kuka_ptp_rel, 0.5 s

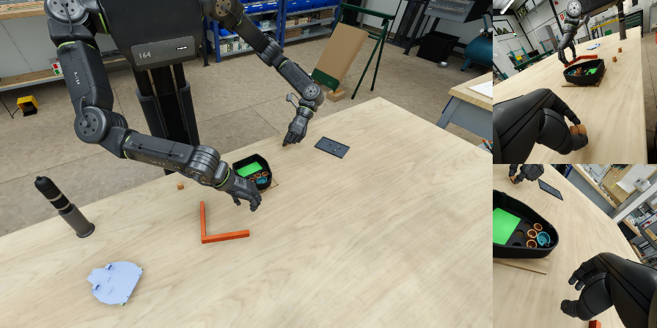R joints 47 10 -59 64 59 -53 -27, 562 41 44, 0 0 -100, 43 90 0, 24, tips 12 21 105, 18 58 105, 3 58 105, -11 58 103, -23 59 92. L joints -11 48 -1 91 98 -63 -52, 377 319 25, -16 -37 -92, -74 66 -14, 8, tips 12 -24 105, 13 -52 106, 6 -37 56, -8 -35 50, -18 -35 45. Torso joints 752. Base. Camera 943 -160 617, -63 34 -70, 49 87 -1

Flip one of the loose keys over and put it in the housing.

L: PTP_REL {A1 0.33, A2 -0.30, A3 -0.71, A4 -2.36, A5 0.25, A6 1.25, A7 14.78}
L: GRIP(0.0)
L: SET_thumb({thumb_x 1.0, thumb_y 0.5, thumb_z 0.2})
